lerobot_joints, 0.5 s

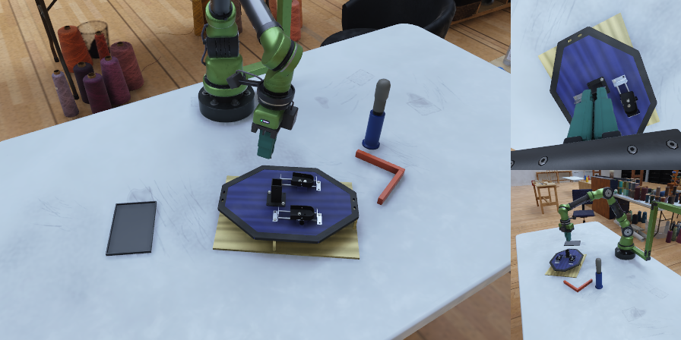R joints 26 25 20 87 -41 87 -70, 425 -115 186, -8 -9 -99, -65 76 -2, 6. Camera 1015 -469 768, -64 36 -68, 49 87 -1
{"j1.pos": 26.4, "j2.pos": 25.4, "j3.pos": 19.7, "j4.pos": 86.6, "j5.pos": -40.6, "j6.pos": 87.4, "j7.pos": -70.1, "grip.pos": 7}

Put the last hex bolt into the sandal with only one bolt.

{"j1.pos": 21.4, "j2.pos": 30.4, "j3.pos": 21.9, "j4.pos": 85.6, "j5.pos": -51.5, "j6.pos": 82.9, "j7.pos": -88.9, "grip.pos": 0}
